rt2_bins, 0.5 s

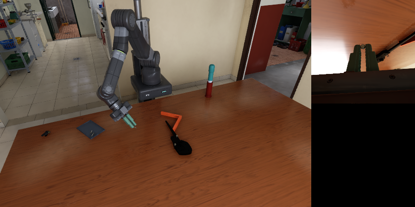R 526 -261 68, 43 46 -77, -51 83 21, 8. Base. Camera 1305 -374 703, -80 25 -55, 33 94 -4

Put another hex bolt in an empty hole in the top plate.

0 162 172 130 118 171 183 255 128 128 128
